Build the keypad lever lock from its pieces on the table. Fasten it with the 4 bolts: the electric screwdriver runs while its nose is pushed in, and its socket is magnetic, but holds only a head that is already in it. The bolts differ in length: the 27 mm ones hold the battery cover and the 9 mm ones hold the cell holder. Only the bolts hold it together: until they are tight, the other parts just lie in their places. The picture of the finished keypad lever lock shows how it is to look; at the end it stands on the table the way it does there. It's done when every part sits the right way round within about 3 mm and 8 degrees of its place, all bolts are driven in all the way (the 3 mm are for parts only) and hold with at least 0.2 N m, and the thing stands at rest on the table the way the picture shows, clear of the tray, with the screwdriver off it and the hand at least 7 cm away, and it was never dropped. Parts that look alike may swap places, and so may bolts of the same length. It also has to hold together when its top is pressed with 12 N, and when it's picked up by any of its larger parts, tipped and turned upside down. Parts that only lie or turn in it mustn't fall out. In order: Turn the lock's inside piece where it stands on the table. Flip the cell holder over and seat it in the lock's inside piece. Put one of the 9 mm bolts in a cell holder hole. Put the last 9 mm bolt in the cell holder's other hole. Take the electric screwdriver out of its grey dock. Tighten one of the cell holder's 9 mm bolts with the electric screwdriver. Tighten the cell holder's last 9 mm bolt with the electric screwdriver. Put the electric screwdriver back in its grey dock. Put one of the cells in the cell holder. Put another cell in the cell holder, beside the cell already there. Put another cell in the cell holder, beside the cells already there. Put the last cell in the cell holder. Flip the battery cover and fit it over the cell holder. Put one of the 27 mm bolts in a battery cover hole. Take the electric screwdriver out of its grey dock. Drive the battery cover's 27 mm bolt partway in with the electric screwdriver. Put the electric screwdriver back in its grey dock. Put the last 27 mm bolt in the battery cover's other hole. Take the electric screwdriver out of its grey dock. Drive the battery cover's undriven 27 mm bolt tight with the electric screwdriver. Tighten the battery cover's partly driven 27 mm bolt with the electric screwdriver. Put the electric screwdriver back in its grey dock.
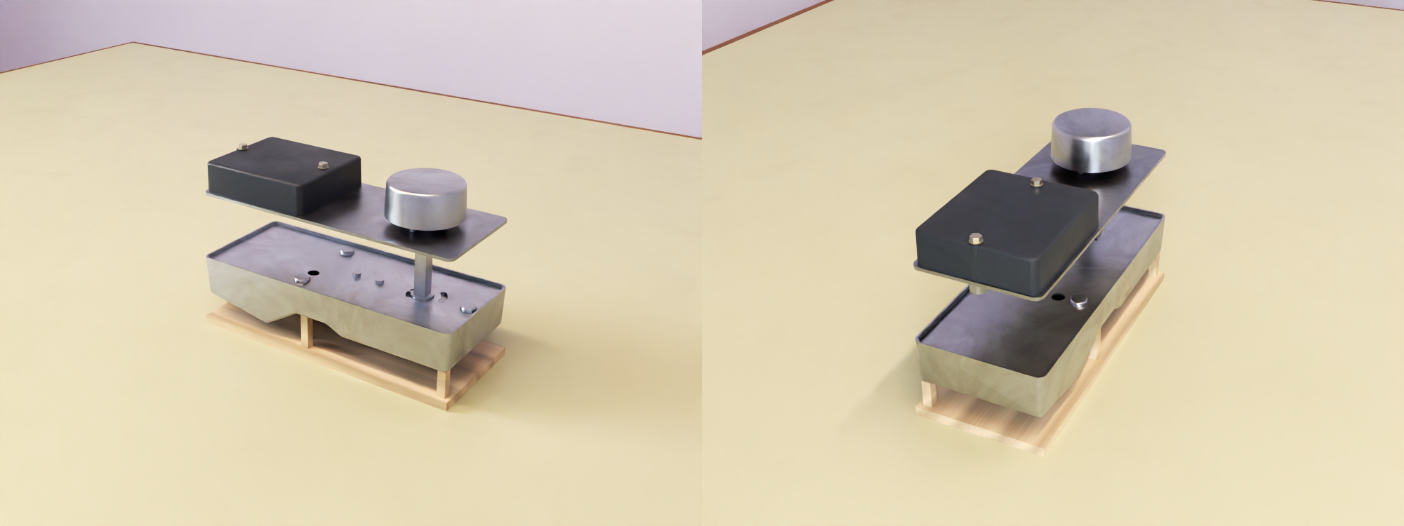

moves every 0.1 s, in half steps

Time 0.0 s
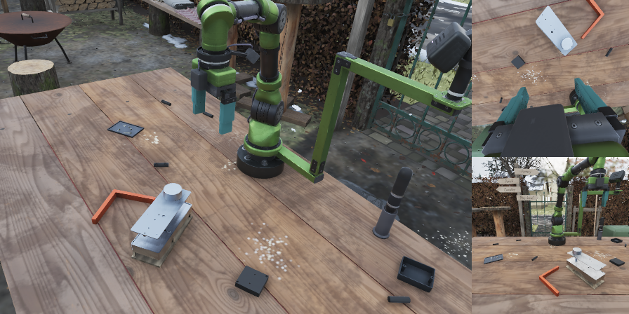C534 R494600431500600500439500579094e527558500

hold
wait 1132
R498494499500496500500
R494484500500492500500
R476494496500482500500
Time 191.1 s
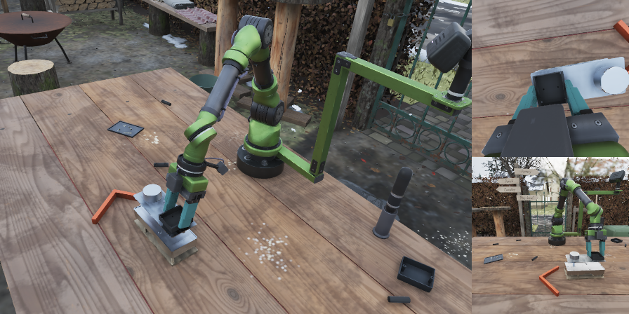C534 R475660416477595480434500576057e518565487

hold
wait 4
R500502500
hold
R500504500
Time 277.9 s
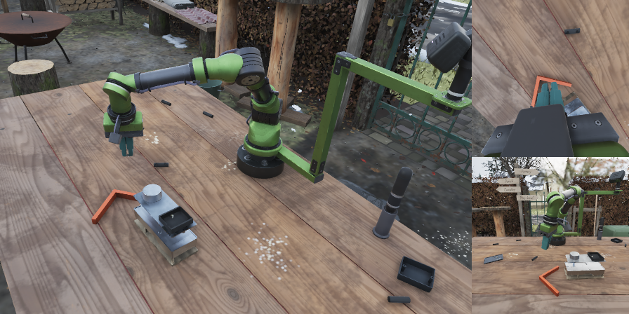C534 R436649465495598521597500523006e515579466

R554496410484482496500
R559498413484482494500
R561500413484482494500
R564502414484482494500
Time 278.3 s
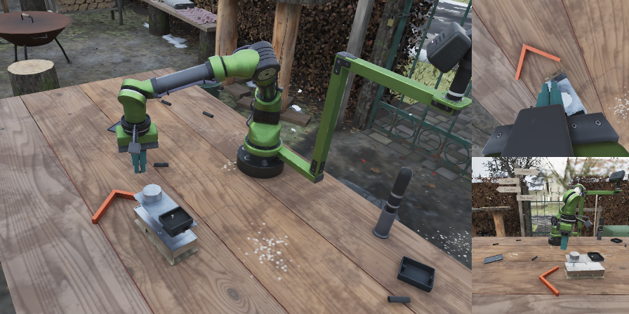C534 R449649445497600509593500536006e523576467

R566504416483482492500
R567508419483480490500
R569512419483478490500e522498498
R570518423480478489500
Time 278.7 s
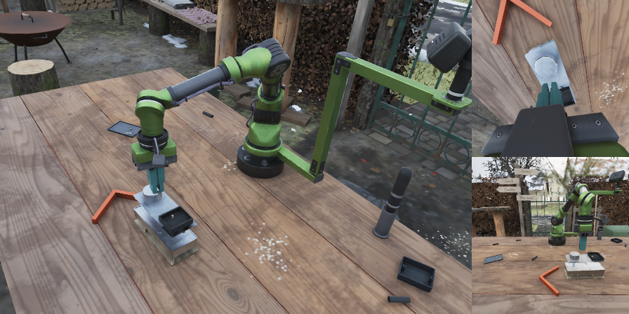C534 R462650429502600497588500548006e528575467

R566524430480476489500
R553528444482476488500
R536528465487482489500
R519524485490488492500
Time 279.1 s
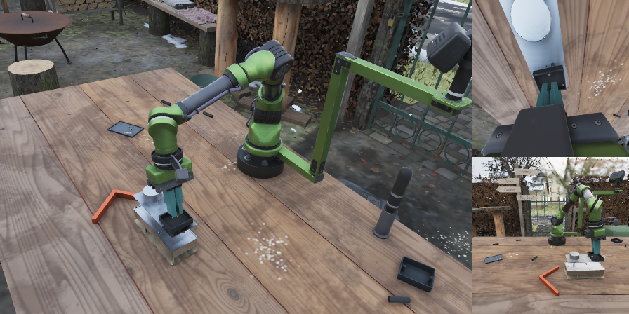C534 R476656415513598485577500563006e529575467

R507512494495494495500
hold
R498500501500500500500
hold
hold
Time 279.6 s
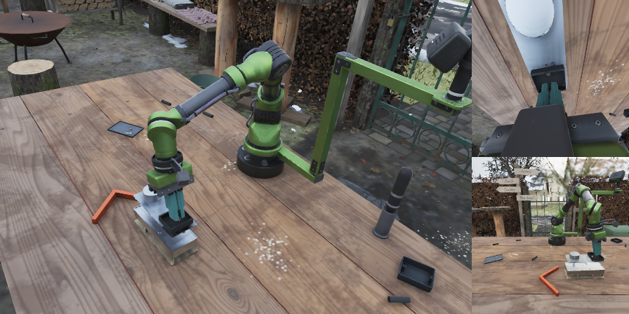C534 R477658414515597483576500566006e528575467

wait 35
R500502500
R500510500
R502518499
R500518500
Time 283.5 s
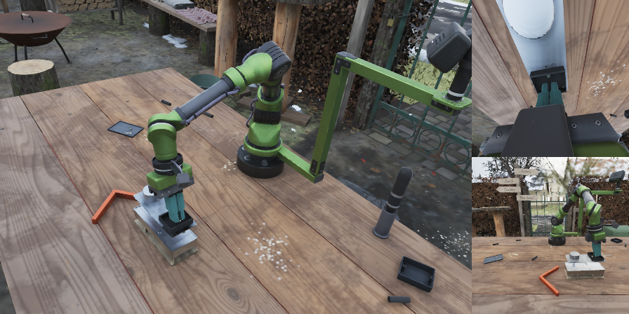C534 R477660414515597483576500566006e528576466

R500514500
R500508500
R500506500
R500506500
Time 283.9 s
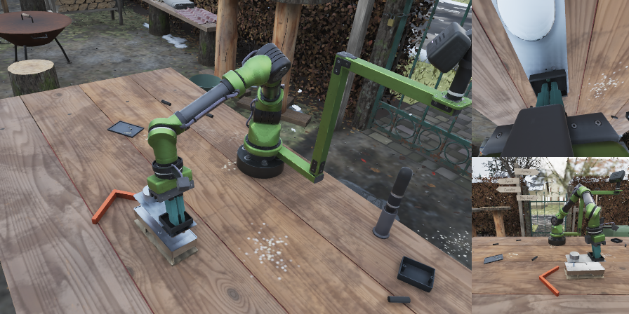C534 R477662414515597483576500565006e527577465

R500506500
R500508500
hold
R500506500
hold
R500504500
hold
hold
R500506500
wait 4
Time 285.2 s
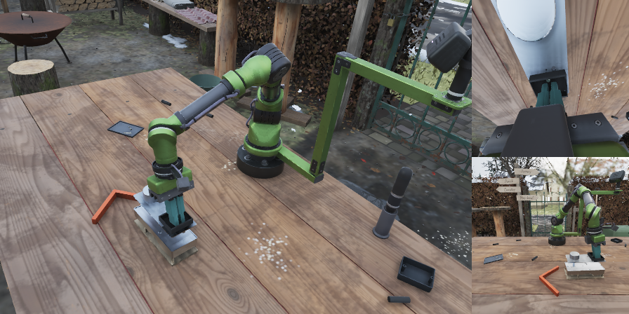C534 R477662414515597483576500565006e527577465

Re473486522
hold
R500506500500500500515
R500506500500500500505
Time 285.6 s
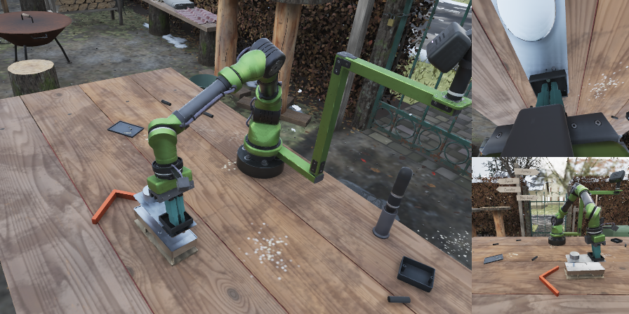C534 R477662414515597483576500566006e524575468

hold
hold
hold
hold
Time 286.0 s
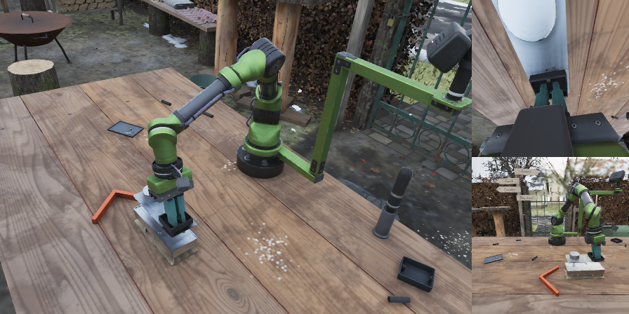C534 R476662414515597483576500565011e524575468

hold
hold
hold
hold
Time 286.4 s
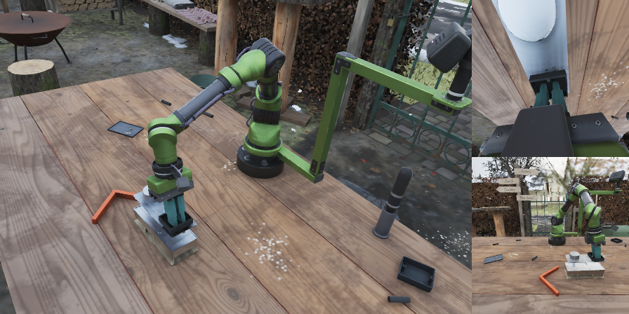C534 R476662414515597483576500565011e524575468

hold
hold
hold
hold
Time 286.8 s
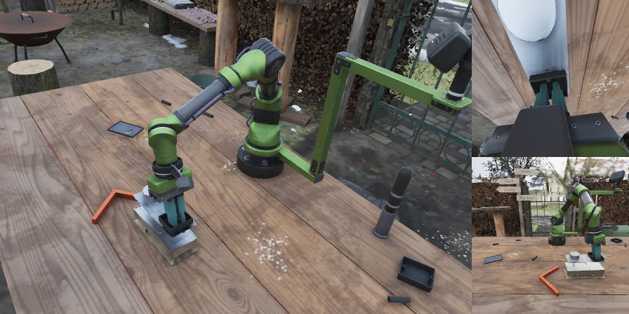C534 R476662414515597483576500565011e524575468

hold
hold
hold
hold
